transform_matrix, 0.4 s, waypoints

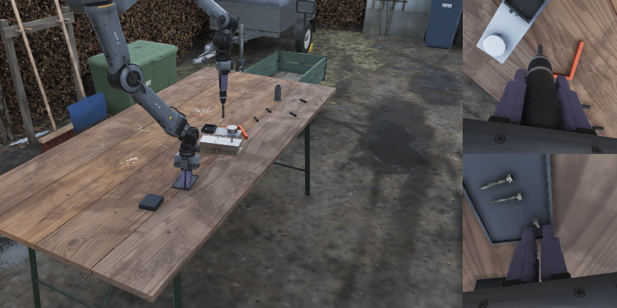R 273 -148 23, -5 -24 -97, 98 -20 0, 10. L 410 269 295, 1 0 -100, -26 96 0, 33. Base. Camera 484 -1617 975, -2 88 -48, 100 2 0
right matrix: 0.192 0.980 -0.053 0.273 0.949 -0.199 -0.244 -0.148 -0.250 -0.004 -0.968 0.023; gripper: 0.010
left matrix: -0.965 -0.263 0.006 0.410 -0.263 0.965 0.001 0.269 -0.006 0.000 -1.000 0.295; gripper: 0.033
base: 0.000 0.000 0.000

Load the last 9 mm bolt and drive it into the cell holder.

right matrix: 0.192 0.980 -0.052 0.275 0.949 -0.198 -0.243 -0.148 -0.249 -0.003 -0.969 0.016
left matrix: -0.965 -0.264 0.006 0.410 -0.264 0.965 0.002 0.269 -0.006 0.000 -1.000 0.296; gripper: 0.000
